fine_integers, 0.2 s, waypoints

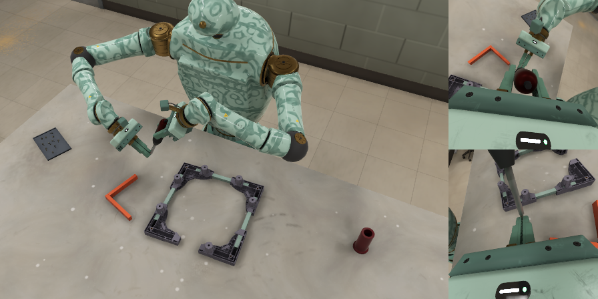R 501 -99 96, 0 80 -60, 100 0 0, 2. L 503 -26 243, 11 -74 -66, -97 -24 11, 32. Base. Camera 1201 548 1134, -60 -30 -74, -44 90 0
50120,-9918,9625,-16647,-16639,-8325,171,50344,-2592,24322,19485,-14504,7791,3159,0,0,0

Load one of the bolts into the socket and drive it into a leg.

50108,-9941,9627,-16647,-16641,-8326,0,50341,-2651,24278,19470,-14495,7804,2160,0,0,0
